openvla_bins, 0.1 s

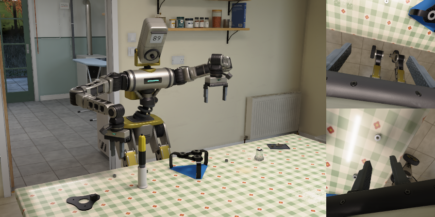R -214 215 1730, -1 97 24, -91 -10 41, 36. L 276 -49 1950, 0 97 23, -87 11 -48, 110. Base. Camera 703, 0 -97 -23

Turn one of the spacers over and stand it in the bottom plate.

125 138 124 128 133 129 84 128 128 128 128 128 128 255 128 128 128
